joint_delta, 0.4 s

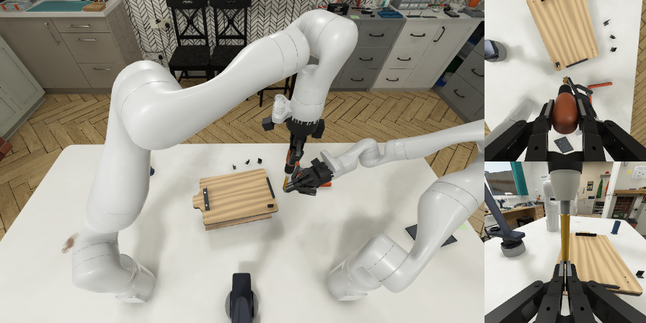R joints -53 70 -51 115 -20 57 133, 336 -173 924, -32 92 -21, 94 33 0, 2. L joints 64 34 7 51 -4 95 -139, 329 -149 1112, 0 1 -100, 99 -17 0, 34. Camera -84 -1 1581, 63 -1 -77, -1 -100 0

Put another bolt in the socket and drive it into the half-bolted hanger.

R500500500500500500500515 L500499500500500500500466
